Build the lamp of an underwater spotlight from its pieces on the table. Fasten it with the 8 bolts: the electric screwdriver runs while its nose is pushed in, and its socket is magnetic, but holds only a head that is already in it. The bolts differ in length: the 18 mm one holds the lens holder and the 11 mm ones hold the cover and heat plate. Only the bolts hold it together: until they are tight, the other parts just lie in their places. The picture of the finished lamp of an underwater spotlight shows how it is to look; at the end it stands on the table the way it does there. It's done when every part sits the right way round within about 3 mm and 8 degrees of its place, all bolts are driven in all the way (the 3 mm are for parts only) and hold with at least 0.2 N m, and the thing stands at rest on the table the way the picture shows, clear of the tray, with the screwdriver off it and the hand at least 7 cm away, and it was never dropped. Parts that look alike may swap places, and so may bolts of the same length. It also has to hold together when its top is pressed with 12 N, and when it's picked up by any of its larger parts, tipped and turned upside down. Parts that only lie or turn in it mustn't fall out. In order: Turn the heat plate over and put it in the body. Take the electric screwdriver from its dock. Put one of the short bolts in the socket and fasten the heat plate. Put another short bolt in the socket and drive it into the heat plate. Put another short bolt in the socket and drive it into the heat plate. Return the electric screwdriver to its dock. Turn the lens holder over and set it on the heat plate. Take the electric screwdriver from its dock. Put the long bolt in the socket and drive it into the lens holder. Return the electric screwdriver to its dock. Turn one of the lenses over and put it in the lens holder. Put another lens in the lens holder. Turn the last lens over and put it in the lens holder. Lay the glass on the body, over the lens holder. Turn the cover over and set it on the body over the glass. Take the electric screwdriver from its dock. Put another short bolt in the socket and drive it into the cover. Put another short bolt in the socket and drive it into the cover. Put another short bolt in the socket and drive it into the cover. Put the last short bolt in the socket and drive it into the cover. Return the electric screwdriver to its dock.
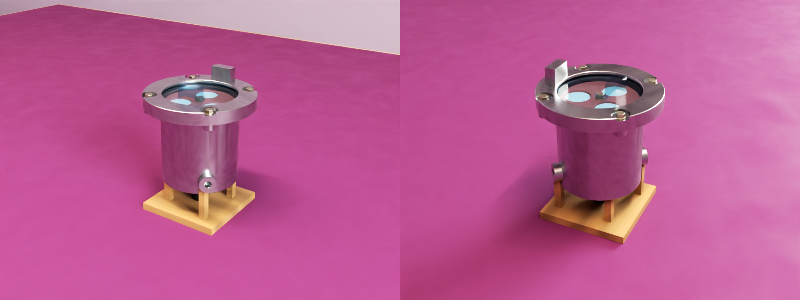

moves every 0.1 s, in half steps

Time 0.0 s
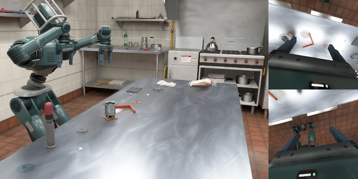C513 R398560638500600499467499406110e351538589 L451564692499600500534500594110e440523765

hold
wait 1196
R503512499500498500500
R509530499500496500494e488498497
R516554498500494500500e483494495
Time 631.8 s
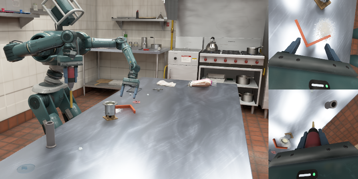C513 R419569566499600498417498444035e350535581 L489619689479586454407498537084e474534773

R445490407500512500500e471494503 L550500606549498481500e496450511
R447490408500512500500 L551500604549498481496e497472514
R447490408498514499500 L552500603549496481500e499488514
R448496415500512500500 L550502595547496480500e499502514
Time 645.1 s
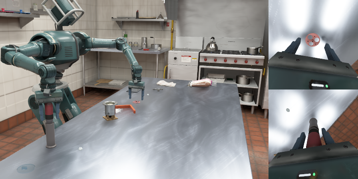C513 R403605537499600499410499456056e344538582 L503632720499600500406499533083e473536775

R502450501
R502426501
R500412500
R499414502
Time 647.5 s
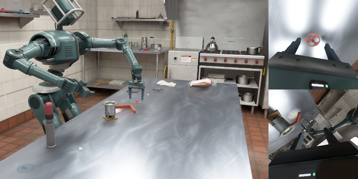C513 R433592633531524592427443539074e349544582 L503632720499600500406499533083e473536775

R532508599548508526500e556542501
R530506587538504519500
R525504572525502512500
R522502565
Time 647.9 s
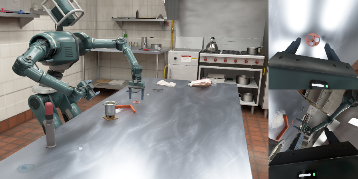C513 R439593652532502595439424522074e360553582 L503632720499600500406499533083e473536776

R518502557502500501503
R513502542
R507502526500500500496
hold
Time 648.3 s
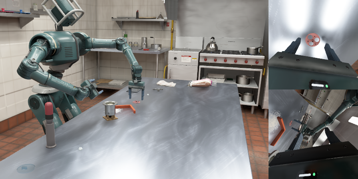C513 R442594661532501595439424521077e364556583 L503632720499600500406499533083e473536776

hold
hold
hold
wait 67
L500500500500500500494
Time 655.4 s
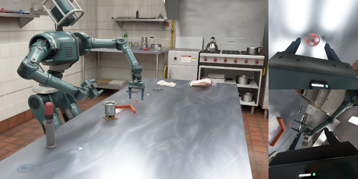C513 R442594661532501595439424521072e364556583 L503632720499600500406499533083e473536776

L500504500
L501510498500500500494
L501512498
L503512499500500500494
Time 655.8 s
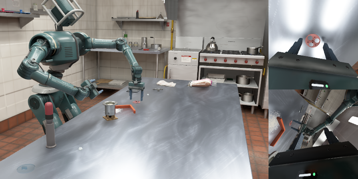C513 R442594661532501595439424521072e364556583 L504634720499600500406499533072e473537775

L502512501
L500512500
L500510500
L500510500
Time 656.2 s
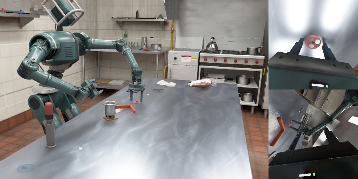C513 R442594661532501595439424521072e364556583 L504636720499600500406499533066e473539774

L501510503
L501508503
L500506500
L500504500
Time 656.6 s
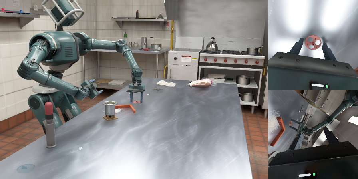C513 R442594661532501595439424521072e364556583 L504638720499600500406499533065e473540774

L500504500
L500500500
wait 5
L500500500500500500493
hold
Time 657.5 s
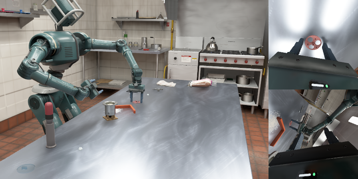C513 R442594661532501595439424521072e364556583 L504638720499600500406499533064e473540774

hold
L500500500500500500493
hold
L500500500500500500493
hold
L500500500500500500493
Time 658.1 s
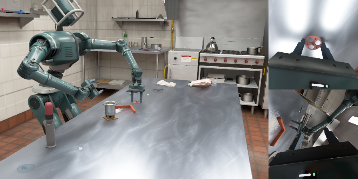C513 R442594661532501595439424521072e364556583 L504638720499600500406499533055e473540774

L500500500500500500504
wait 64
R504500510 L500490500
R512498529 L501472498
R520498553 L497450497497502501500
R526500569 L489434496495502502500
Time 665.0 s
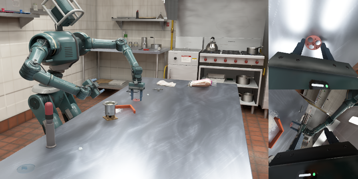C513 R444594667532500595439424521072e368558584 L504632720499600499406499534055e473537776

R527500573 L470434484478510506500
R526498571 L448444468456520513500
R520500558 L432456460441526517500
R515500543 L425456455434528514500
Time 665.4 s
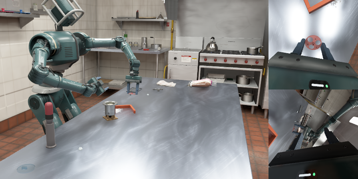C513 R450594681532500595439424521072e376564588 L494620714490596474410503544055e470534790

R508500523 L425456455431528511500
R503498510 L425454455432526509500
L425454457431522507500
L425452457429520504500
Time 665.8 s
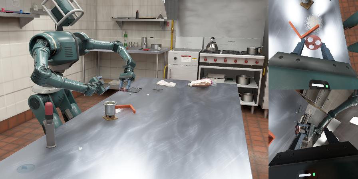C513 R451593685532500595439424521072e378565589 L481611706478576439418520554055e463545806

L426454460429518500500
L426454460428516497500
L425452461428512497500e455582521
L427452462428508497500
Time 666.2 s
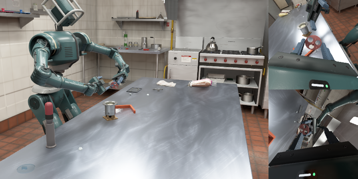C513 R451593684532501595439424521072e378565589 L463600697469533411426550544055e454560813

L435458463437504496500
L449466465453502499500
L468478468472502500500
L481492473487500499500
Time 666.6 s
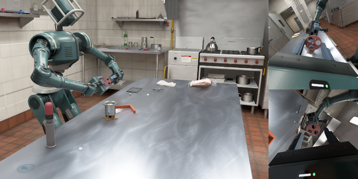C513 R451593684532501595439424521072e378565589 L453592690467501406427564526055e447575811

L490500481
hold
hold
hold
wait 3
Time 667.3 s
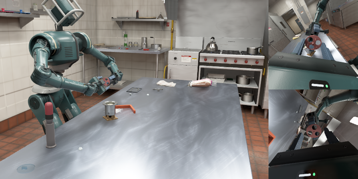C513 R451593684532500595439424521072e378565589 L451592688468500405427564525055e447576809

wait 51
R501500503500500500493
R506498511
R509496516
R508496518e517498505
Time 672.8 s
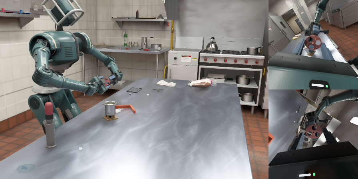C513 R452593687532501595439424521065e380565590 L451592688468500405427564525055e447576809

R505498515
hold
hold
R500500500500500500493
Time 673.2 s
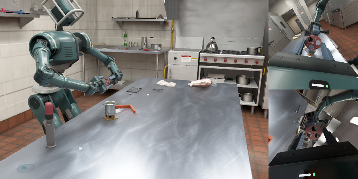C513 R452593688532500595439424521065e381565590 L451592688468500405427564525055e447576809

hold
R500500500500500500493
R500500500500500500493
R500500500500500500493
